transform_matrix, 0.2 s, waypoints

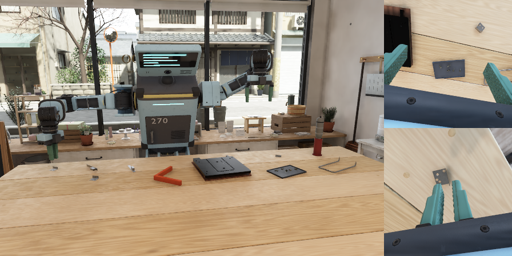R 328 -566 821, 0 0 -100, -89 45 0, 14. L 356 445 1070, 0 1 -100, 0 100 1, 110. Base. Camera 1576 -77 1201, -97 14 -21, 15 99 -1
right matrix: -0.451 -0.893 -0.002 0.328 -0.893 0.451 -0.002 -0.566 0.003 0.001 -1.000 0.821; gripper: 0.014
left matrix: -1.000 0.002 0.003 0.356 0.002 1.000 0.005 0.445 -0.003 0.005 -1.000 1.070; gripper: 0.110
base: 0.000 0.000 0.000

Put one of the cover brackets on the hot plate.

right matrix: -0.451 -0.893 -0.002 0.328 -0.893 0.451 -0.002 -0.566 0.003 0.001 -1.000 0.816
